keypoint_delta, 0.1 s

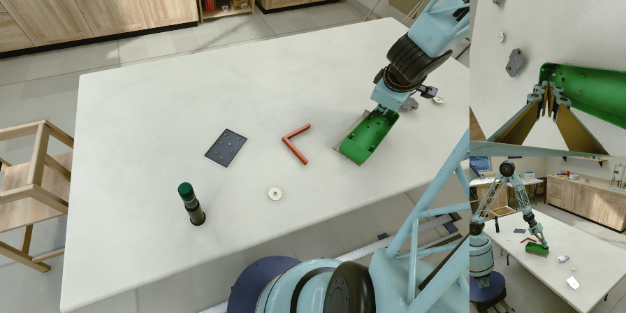R 533 563 578, 39 84 38, -60 54 -59, 1. Base. Head 2 57. Camera 663, 0 84 55, 100 0 0

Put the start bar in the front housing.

R501509502497502495503497501 B500500500
